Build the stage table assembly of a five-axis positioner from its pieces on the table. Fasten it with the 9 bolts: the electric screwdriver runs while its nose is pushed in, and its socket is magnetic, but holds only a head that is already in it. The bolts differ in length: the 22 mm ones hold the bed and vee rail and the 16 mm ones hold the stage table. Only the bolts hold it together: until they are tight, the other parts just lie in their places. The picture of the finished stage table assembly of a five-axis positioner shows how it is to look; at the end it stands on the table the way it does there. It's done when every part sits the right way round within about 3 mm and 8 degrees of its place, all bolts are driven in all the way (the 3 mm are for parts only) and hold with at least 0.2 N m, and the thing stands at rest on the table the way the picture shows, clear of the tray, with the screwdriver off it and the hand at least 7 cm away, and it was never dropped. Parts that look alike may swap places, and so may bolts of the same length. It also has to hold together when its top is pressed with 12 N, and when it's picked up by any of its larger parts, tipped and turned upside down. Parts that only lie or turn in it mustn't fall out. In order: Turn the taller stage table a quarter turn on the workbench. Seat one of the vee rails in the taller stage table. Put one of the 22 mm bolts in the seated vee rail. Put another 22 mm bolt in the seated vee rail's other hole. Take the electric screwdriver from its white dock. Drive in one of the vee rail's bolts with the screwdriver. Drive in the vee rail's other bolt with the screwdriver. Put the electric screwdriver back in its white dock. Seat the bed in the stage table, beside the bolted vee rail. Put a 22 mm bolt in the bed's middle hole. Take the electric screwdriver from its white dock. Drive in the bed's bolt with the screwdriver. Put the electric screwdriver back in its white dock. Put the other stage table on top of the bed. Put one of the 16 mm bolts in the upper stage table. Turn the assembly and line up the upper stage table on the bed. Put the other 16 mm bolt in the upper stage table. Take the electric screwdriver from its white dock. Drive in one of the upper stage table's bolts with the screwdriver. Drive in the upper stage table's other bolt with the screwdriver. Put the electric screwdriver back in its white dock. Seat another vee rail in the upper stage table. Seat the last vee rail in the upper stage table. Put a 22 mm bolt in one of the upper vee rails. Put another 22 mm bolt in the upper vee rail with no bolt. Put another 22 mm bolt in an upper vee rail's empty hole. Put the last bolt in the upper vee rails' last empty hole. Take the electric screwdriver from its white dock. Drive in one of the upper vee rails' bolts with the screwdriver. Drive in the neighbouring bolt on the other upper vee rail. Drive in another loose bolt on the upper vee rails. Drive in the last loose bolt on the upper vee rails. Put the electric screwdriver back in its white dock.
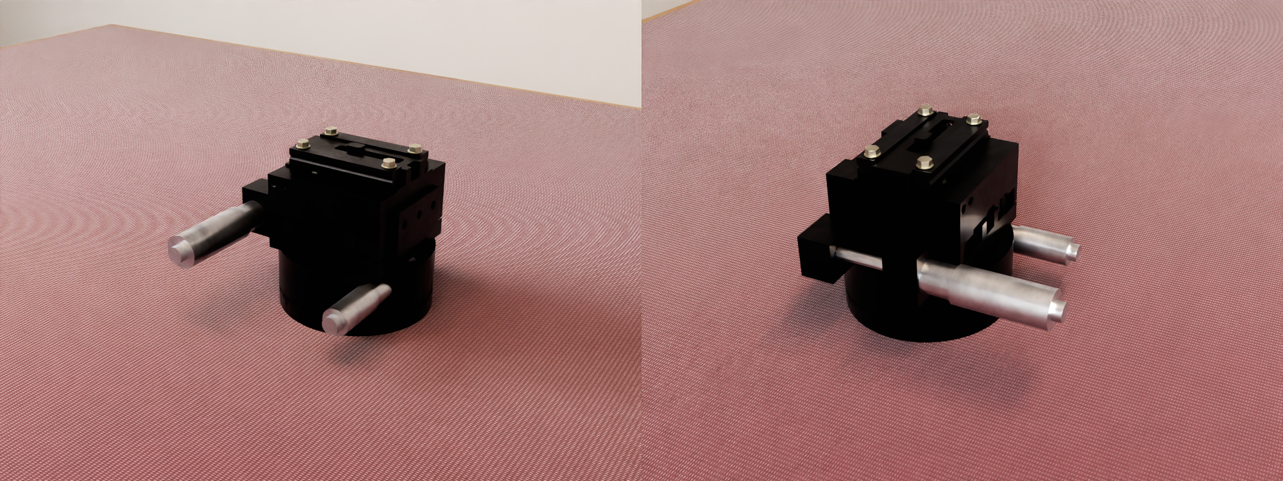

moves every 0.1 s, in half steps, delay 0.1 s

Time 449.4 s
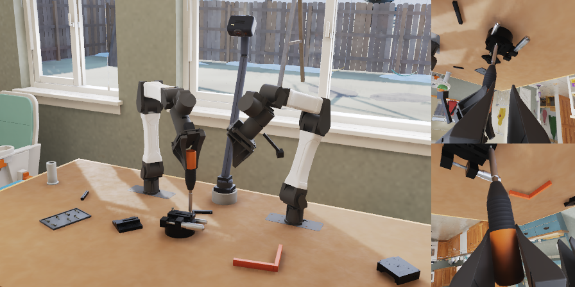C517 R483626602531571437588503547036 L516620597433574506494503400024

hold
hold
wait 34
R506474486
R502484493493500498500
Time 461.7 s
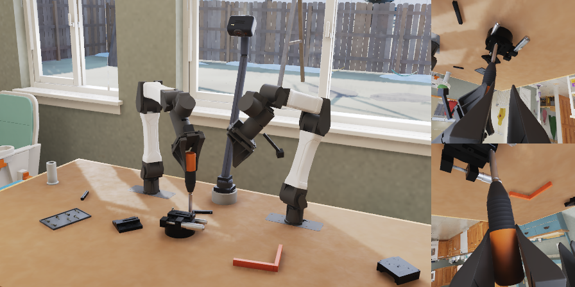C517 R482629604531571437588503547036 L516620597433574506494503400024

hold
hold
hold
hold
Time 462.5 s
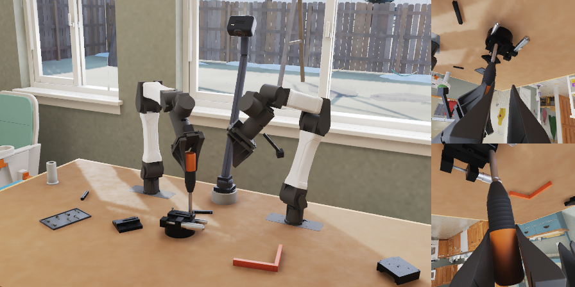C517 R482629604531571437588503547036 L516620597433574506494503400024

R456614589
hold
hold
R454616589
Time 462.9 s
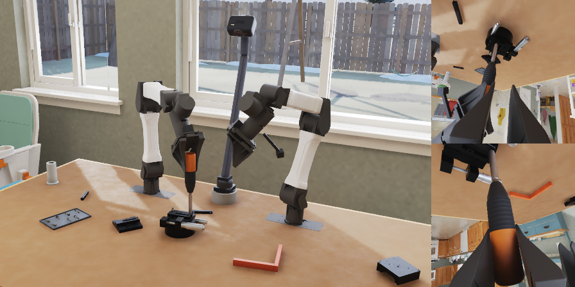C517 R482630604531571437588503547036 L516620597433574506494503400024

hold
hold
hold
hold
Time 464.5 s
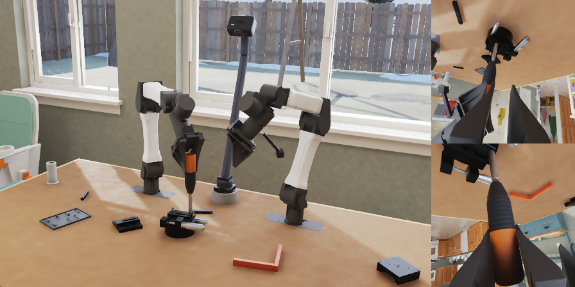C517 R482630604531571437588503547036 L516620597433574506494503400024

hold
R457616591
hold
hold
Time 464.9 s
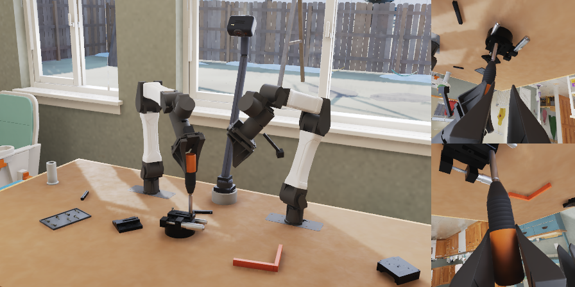C517 R482630604532571437588503548036 L516620597433574506494503400024

hold
R454616589
hold
R457618591
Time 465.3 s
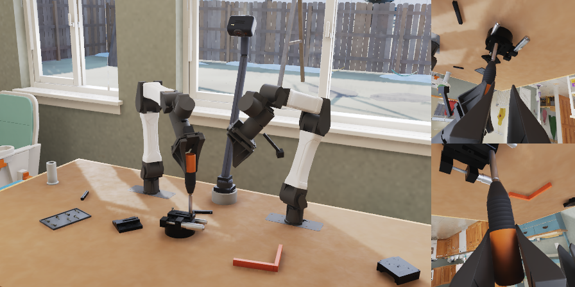C517 R482630604532571437588503547036 L516620597433574506494503400024

hold
hold
hold
hold
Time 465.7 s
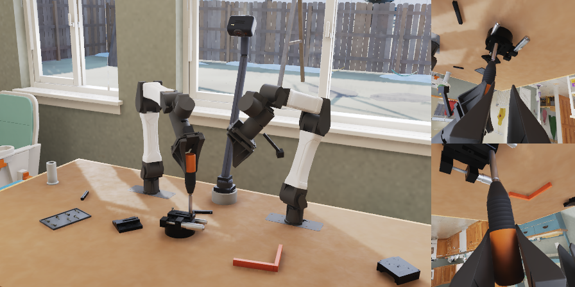C517 R482630604532571437588503548036 L516620597433574506494503400024

hold
hold
hold
hold
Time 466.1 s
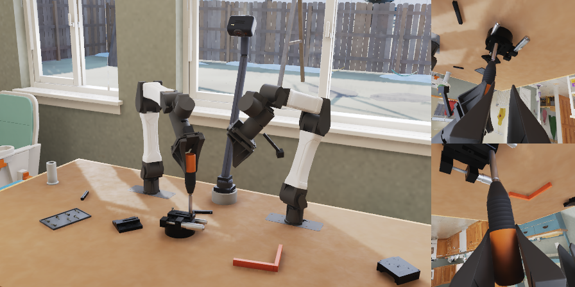C517 R482630604532571437588503547036 L516620597433574506494503400024

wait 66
R460608581554502527500
R468590566545502524500
R473568550537500518500
R481548535527500515500
R488530522517500509500
R494512506510502505500
R503488495500500500500
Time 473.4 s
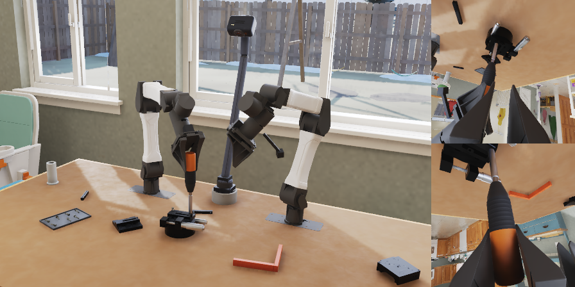C517 R482629604532570436588503547036 L516620597433574506494503400024

R508464485490500495500
R511446480483500493500
R511434480
R500426481483502493500
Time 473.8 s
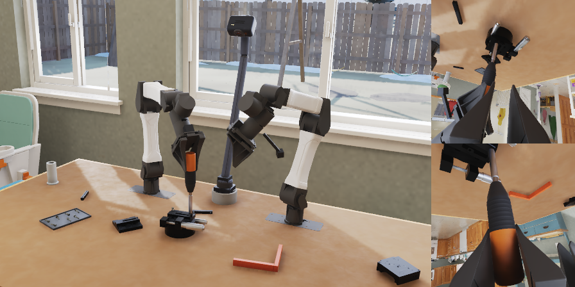C517 R482628603532570436588503547036 L516620597433574506494503400024

R488424487483504493500
R469434493483510493500
R449444499483514493500
R442448503481516493500
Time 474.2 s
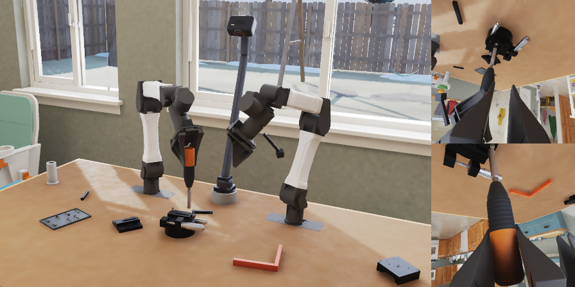C517 R480624603530570435589503545036 L516620597433574506494503400024

R447454504481516493500
R457462503483514493500
R468466499483510493500
R479464494
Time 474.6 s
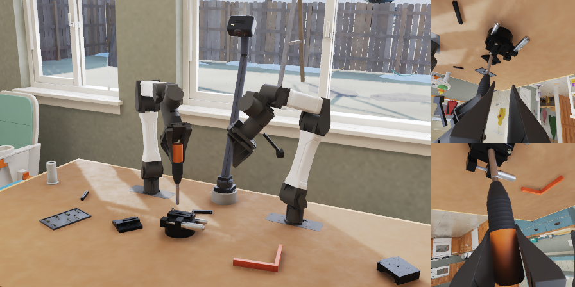C517 R470622607524570432593504537036 L516620597433574506494503400024

R491462490484504495500
hold
hold
hold
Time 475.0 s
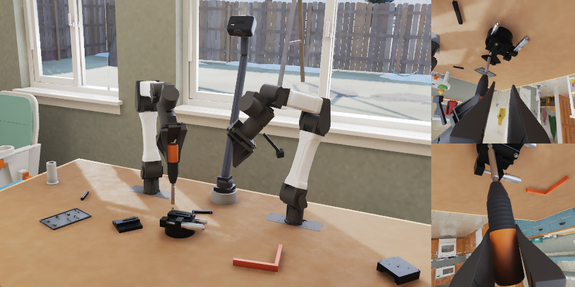C517 R467623608522570432594504535036 L516620597433574506494503400024

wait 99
R503460482
R506464479
R507468475
R506472473
R509476474
R507478475
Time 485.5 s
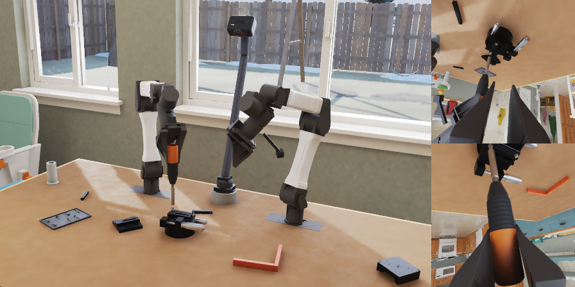C517 R467624608522570432594504534036 L516620597433574506494503400024

R505478475486502494500
R508474477486500494500
R509472476486500494500
R511472480486498496500
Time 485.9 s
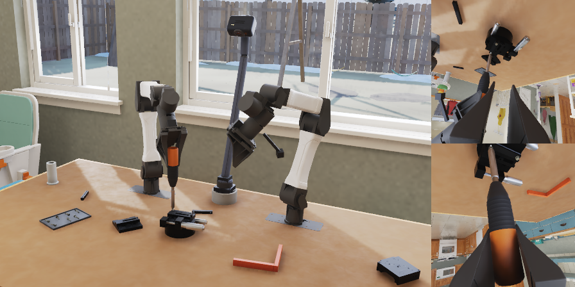C517 R467626607522571433594504534036 L516620597433574506494503400024

R510472484488498495500
R506474486
R502474487491500497500
R500474485489502497500
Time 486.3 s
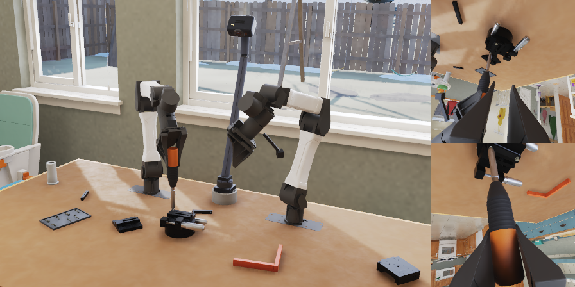C517 R467626607522571433594504535036 L516620597433574506494503400024

R497474484
R499472482488502495500
R502472479486502494500
R506472479
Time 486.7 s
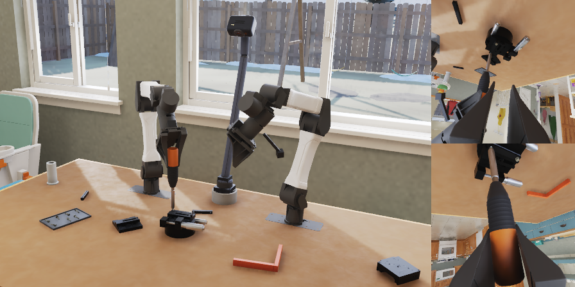C517 R467626607522571433594503534036 L516620597433574506494503400024

R513470479484500496500
R514472483486498496500
R513472488
R507474489489498497500
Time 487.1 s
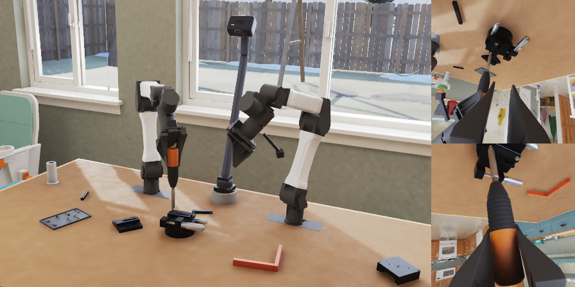C517 R468626607522571433594503535036 L516620597433574506494503400024

R501474491491500497500
R495474489491502497500
R492474486489504497500
R494472479486504496500
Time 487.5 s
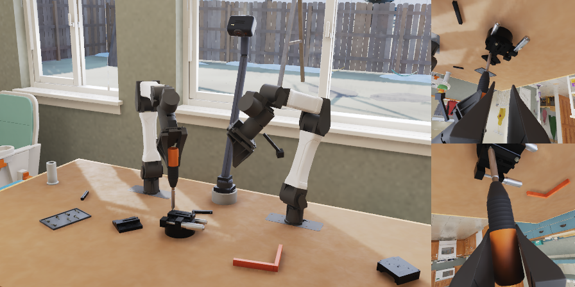C517 R467626607522571433594504534036 L516620597433574506494503400024

R499472477
R505472482486500496500
R510474484
R508474485488500495500
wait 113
R507468481
R508460477
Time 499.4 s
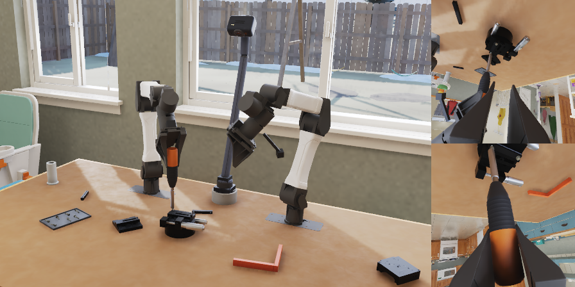C517 R467626607522571433594503534036 L516620597433574506494503400024

R513456479
R513456481484498496500
R510456484
hold
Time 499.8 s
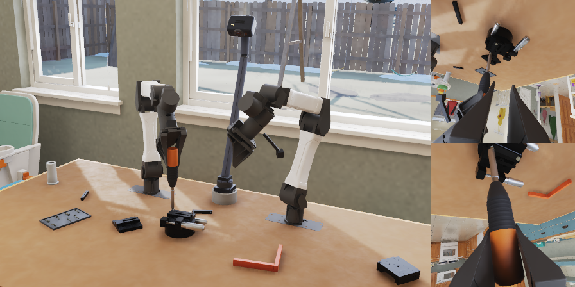C517 R467626607521573435594504534036 L516620597433574506494503400024

R509460481
R509464476486500494500
R511466476
R512468478
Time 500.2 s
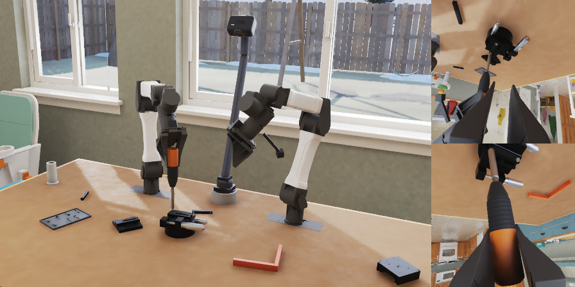C517 R467626607521573435594504534036 L516620597433574506494503400024

R509470483486500494500
R512474486488498495500
R511476488490498495500
R505476490490500495500
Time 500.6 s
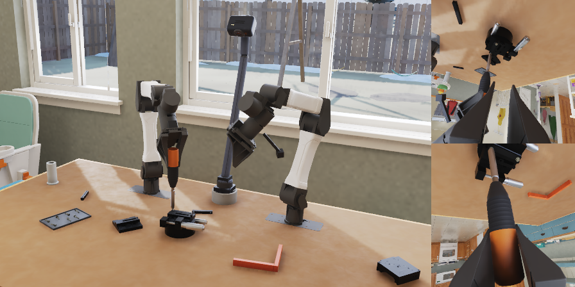C517 R468626606521573435594504535036 L516620597433574506494503400024

R500474487
R500474485488502495500
R499472482
R502472479486502494500
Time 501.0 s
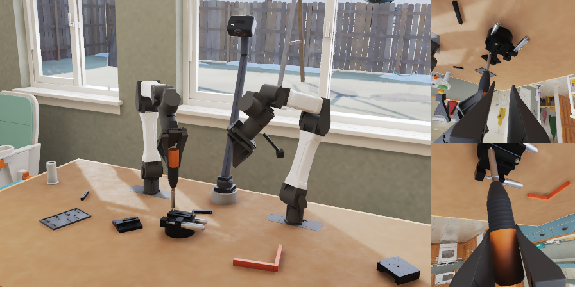C517 R467626606521574436594504534036 L516620597433574506494503400024

R508470479486500494500
R513470481486498494500
R514472485486498496500
R514472490488496495500
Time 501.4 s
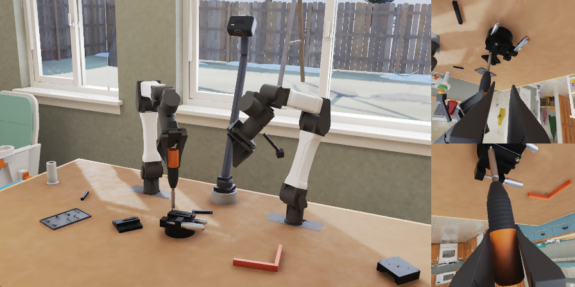C517 R468627606521573436594503534036 L516620597433574506494503400024

R512472492488498495500
R504474493490500495500
R497474490490502495500
R492472488488504495500
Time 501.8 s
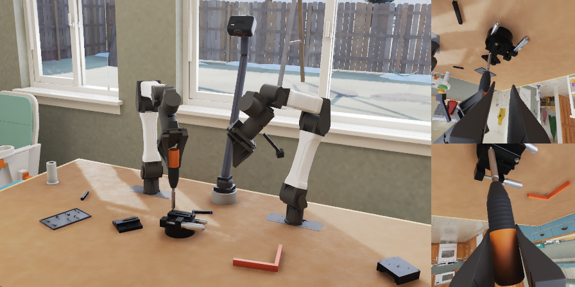C517 R468627606521574436594503535036 L516620597433574506494503400024

R495472483
R500470479486502494500
R505470482
R509472487486500496500
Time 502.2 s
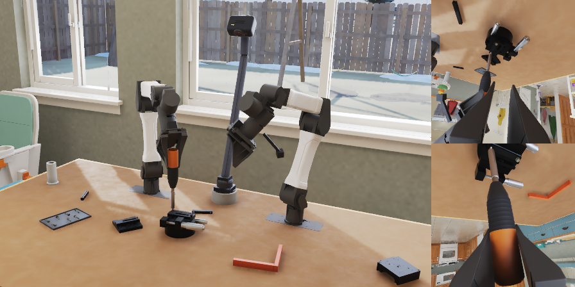C517 R467627606521574436594503534036 L516620597433574506494503400024

R509472489488498495500
hold
hold
hold
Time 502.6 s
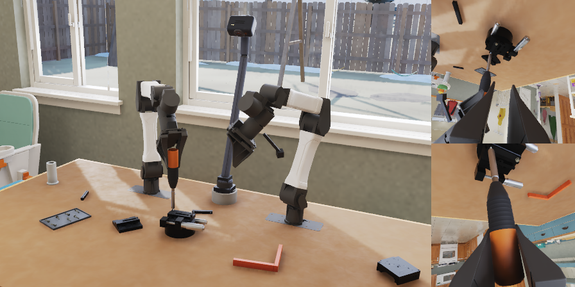C517 R468627606521574436594503534036 L516620597433574506494503400024

hold
hold
hold
hold
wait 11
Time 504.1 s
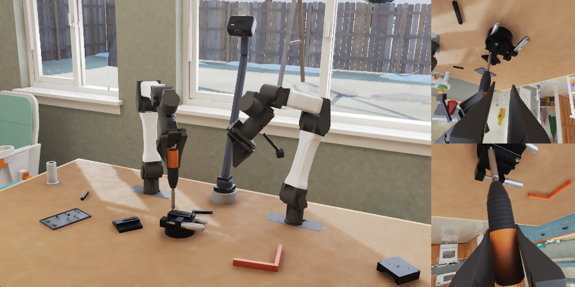C517 R468627606521574436594503534036 L516620597433574506494503400024

hold
hold
hold
hold
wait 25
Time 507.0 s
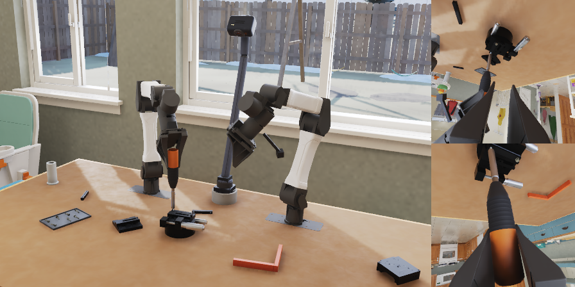C517 R468627606521574436594503534036 L516620597433574506494503400024

hold
hold
hold
hold
hold
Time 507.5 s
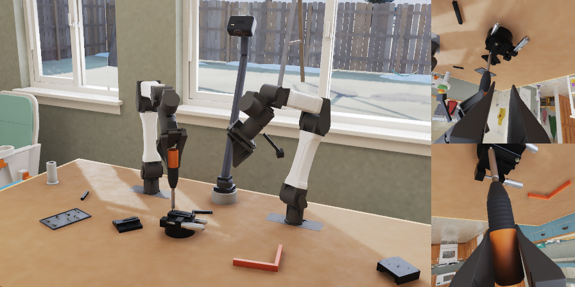C517 R468627606521574436594503534036 L516620597433574506494503400024

hold
hold
hold
hold
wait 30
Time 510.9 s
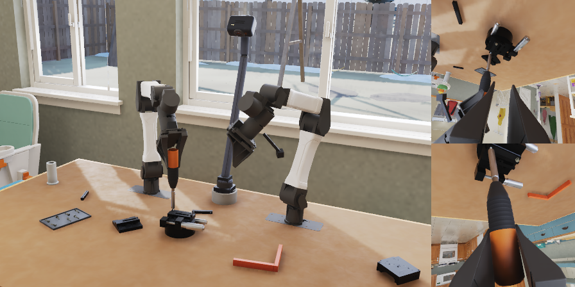C517 R468627606521574436594503534036 L516620597433574506494503400024

hold
hold
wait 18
R504482493491500499500
R500502506498500501500
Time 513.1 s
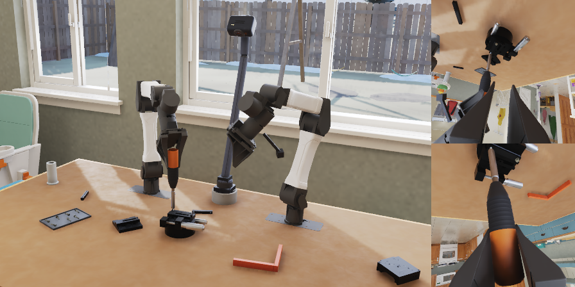C517 R468627606521574436594503534036 L516620597433574506494503400024

R496520520507498502500
R490540535516498505500
R485560548526498509500
R477578563533500511500
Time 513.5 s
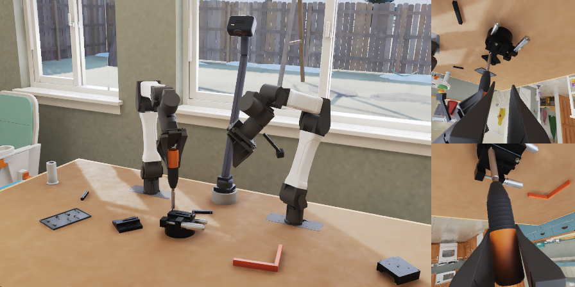C517 R468627607522573435594503535036 L516620597433574506494503400024

R474594579542500514500
R470610593551498518500
R467614596558500520500
R470614593
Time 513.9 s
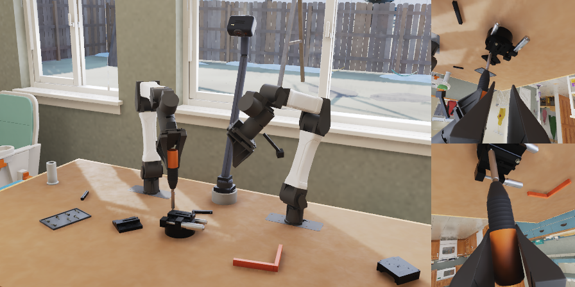C517 R467628608522572434594503534036 L516620597433574506494503400024

hold
R468610593
hold
hold
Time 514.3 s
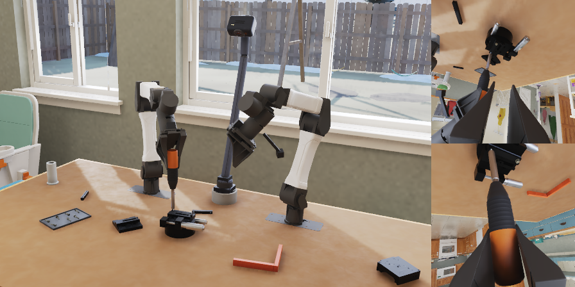C517 R467629609522571433594503534036 L516620597433574506494503400024

R469612591
hold
hold
R470610593
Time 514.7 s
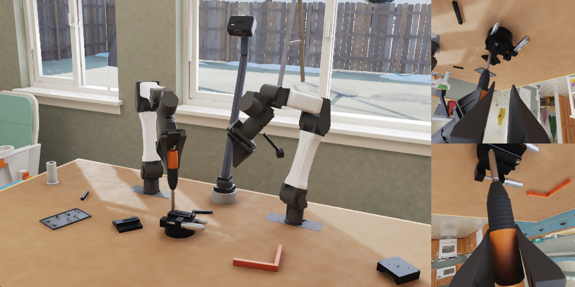C517 R467629609522571433594503535036 L516620597433574506494503400024

hold
hold
R465610592
hold
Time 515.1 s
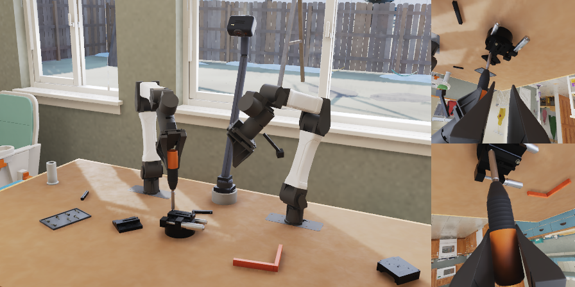C517 R467629609522571434594503535036 L516620597433574506494503400024

hold
R470610593
hold
R466610594
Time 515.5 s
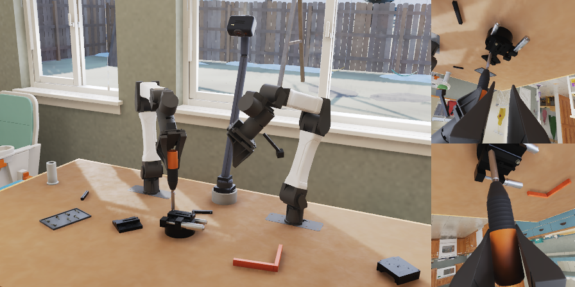C517 R467629609523571433594503535036 L516620597433574506494503400024

hold
R468610593
hold
R470610593
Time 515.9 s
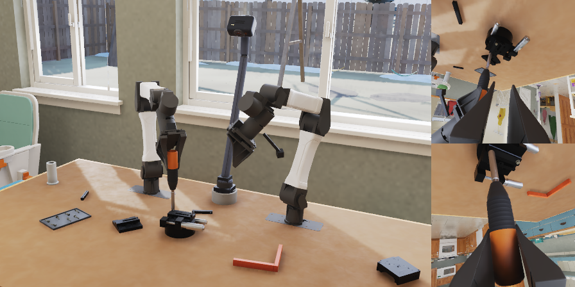C517 R467630609522571433594503534036 L516620597433574506494503400024

hold
hold
hold
R468610593
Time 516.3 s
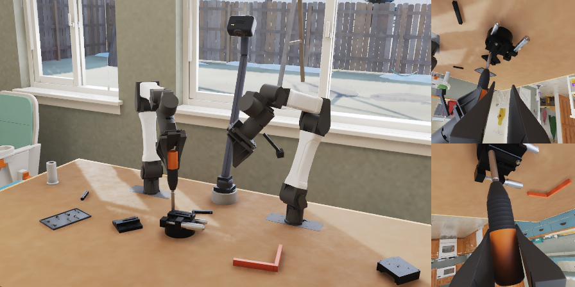C517 R467630609522571433594503535036 L516620597433574506494503400024

hold
hold
hold
R468610593
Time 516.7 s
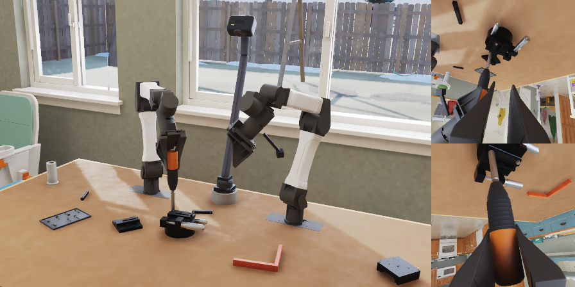C517 R467630609522571433594503535036 L516620597433574506494503400024

hold
hold
hold
hold
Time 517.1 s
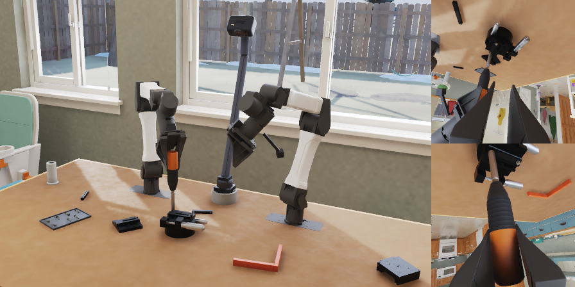C517 R467630609522571433594503535036 L516620597433574506494503400024

R468610593
hold
hold
hold
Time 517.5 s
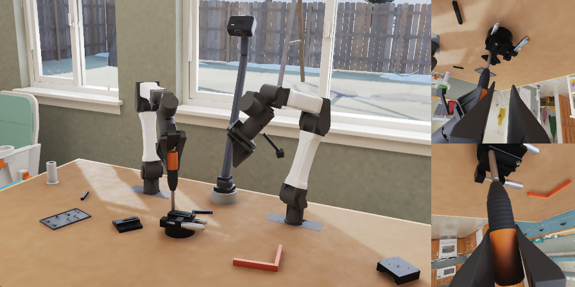C517 R467630609522571433594503535036 L516620597433574506494503400024

hold
hold
hold
hold
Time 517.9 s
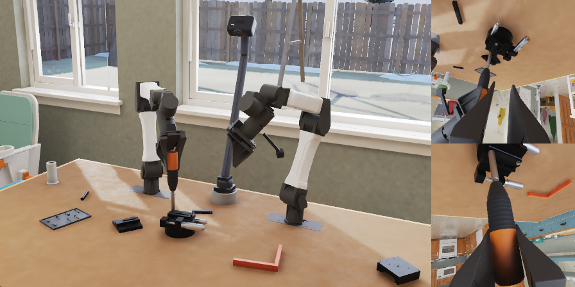C517 R467630609522571433594503535036 L516620597433574506494503400024

hold
hold
hold
hold
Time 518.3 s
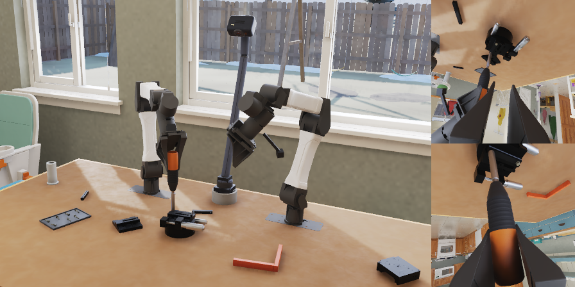C517 R467630609523571434593503536036 L516620597433574506494503400024

hold
hold
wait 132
R467606592 L499500498500500500505
R472592580551502518500 L503504482501492498500
